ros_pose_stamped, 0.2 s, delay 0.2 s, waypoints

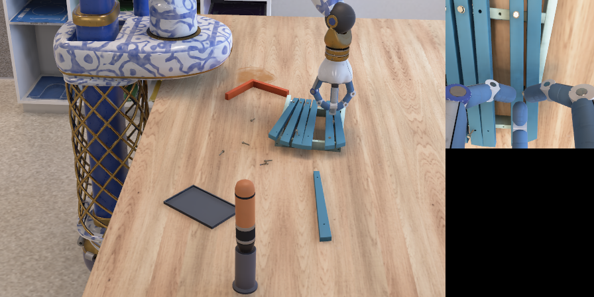R 513 -310 60, -1 0 -100, 85 -53 -1, 12, tips 0 -14 133, 12 7 133, -12 7 133. Base. Camera 364 -2064 903, -7 87 -48, 100 8 0
pose: {position: {x: 0.5128, y: -0.3102, z: 0.0599}, orientation: {x: -0.874, y: -0.486, z: 0.004, w: 0.003}}
gripper: {position: 0.0121}
thumb: {thumb_x: 0.0000, thumb_y: -0.0138, thumb_z: 0.1327}
index: {index_x: 0.0123, index_y: 0.0074, index_z: 0.1329}
middle: {middle_x: -0.0119, middle_y: 0.0072, middle_z: 0.1331}
base: {forward: 0.0000, left: 0.0000, turn_left: 0.000}

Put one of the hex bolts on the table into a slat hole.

pose: {position: {x: 0.5187, y: -0.3254, z: 0.0588}, orientation: {x: -0.874, y: -0.486, z: 0.004, w: 0.001}}
gripper: {position: 0.0124}
thumb: {thumb_x: 0.0000, thumb_y: -0.0137, thumb_z: 0.1328}
index: {index_x: 0.0119, index_y: 0.0070, index_z: 0.1324}
middle: {middle_x: -0.0113, middle_y: 0.0068, middle_z: 0.1327}
base: {forward: 0.0001, left: 0.0004, turn_left: 0.000}
